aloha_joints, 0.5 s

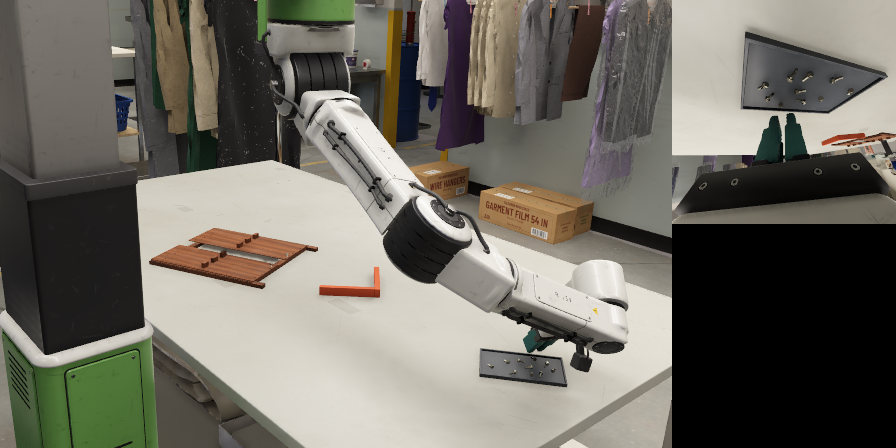R joints 105 66 -112 75 -66 70 74, 628 -292 37, 25 61 -76, -93 38 0, 10. Torso joints 446. Base. Camera -409 -952 644, 61 72 -32, 77 -64 3
[1.831, 1.144, -1.950, 1.311, -1.157, 1.219, 1.289, 0.11, 0.446, 0.000, 0.000, 0.000]

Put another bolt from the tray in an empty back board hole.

[1.823, 1.076, -1.929, 1.178, -1.067, 1.298, 1.156, 0.11, 0.446, 0.000, 0.000, 0.000]
